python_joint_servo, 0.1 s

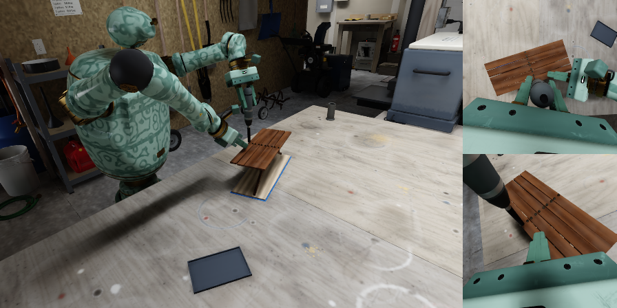R joints 130 20 -137 118 33 -27 -75, 522 -3 148, 46 55 -69, 77 -64 0, 0. L joints 115 31 -84 106 118 -95 65, 530 56 284, 31 -26 -91, -64 -77 0, 31. Torso joints 243. Base. Camera 782 -847 601, -30 82 -48, 95 31 -6
right.servo_j([2.273, 0.343, -2.385, 2.056, 0.573, -0.468, -1.316])
right.gripper.move(0.000)
left.servo_j([1.999, 0.542, -1.472, 1.843, 2.058, -1.652, 1.138])
left.gripper.move(0.031)
torso.move(0.243)
base.move(0.000, 0.000, 0.000)

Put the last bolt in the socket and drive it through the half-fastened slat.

right.servo_j([2.274, 0.342, -2.386, 2.055, 0.574, -0.466, -1.317])
left.servo_j([1.992, 0.542, -1.475, 1.848, 2.048, -1.647, 1.139])
left.gripper.move(0.000)
